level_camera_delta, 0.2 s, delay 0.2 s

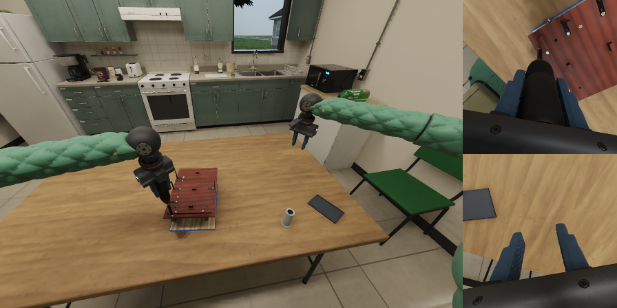R 337 446 676, 0 100 0, -70 0 72, 40. L -251 457 393, -1 100 0, 66 0 75, 36. Base. Camera 1489, 0 60 80, 100 0 0

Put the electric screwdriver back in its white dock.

R500500500 L502487500500500500490 B500500500
